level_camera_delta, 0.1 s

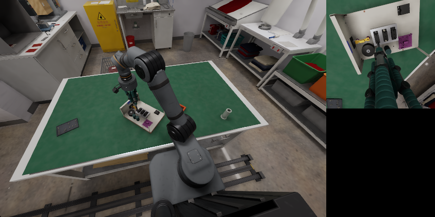R -204 587 507, 2 100 -1, 100 -2 -4, 30. Base. Camera 770, 0 80 60, 100 0 0

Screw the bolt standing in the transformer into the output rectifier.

R500500499500500500471 B500500500
